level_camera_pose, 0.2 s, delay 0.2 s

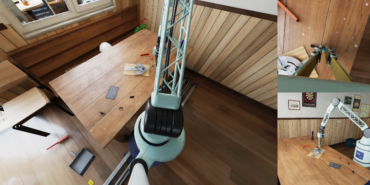R 223 764 876, 4 100 8, 80 1 -59, 13. Base. Head -50 57. Camera 1571, 0 84 54, 100 0 0
R556691469504600508580501441013 B500500500 E500500

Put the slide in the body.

R553684469504600503583499444000
